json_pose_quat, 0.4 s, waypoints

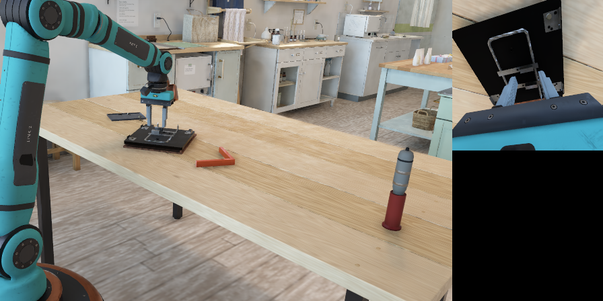R 696 166 828, 0 0 -100, -54 84 0, 44. Base. Camera -366 -1097 1297, 72 62 -32, 67 -74 7
{"arm": {"position": [0.696, 0.166, 0.828], "rotation": [0.001, 0.281, -0.960, 0.000], "gripper": 0.044}, "base": [0.000, 0.000, 0.000]}

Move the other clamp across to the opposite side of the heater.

{"arm": {"position": [0.727, 0.188, 0.822], "rotation": [0.002, 0.273, -0.962, 0.000]}}
